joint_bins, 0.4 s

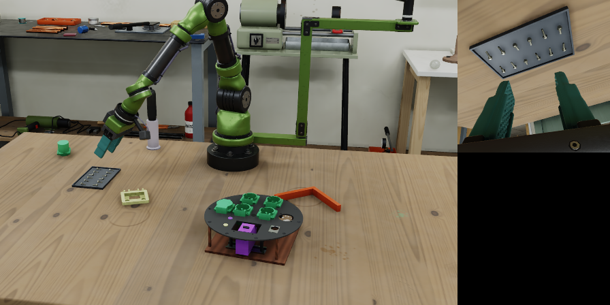R joints 19 17 -31 126 -48 26 87, 209 -350 859, -6 -53 -85, 97 -21 7, 48. Camera 1726 242 1466, -92 -14 -36, -15 99 1

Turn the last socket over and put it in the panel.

152 151 85 129 103 35 115 131
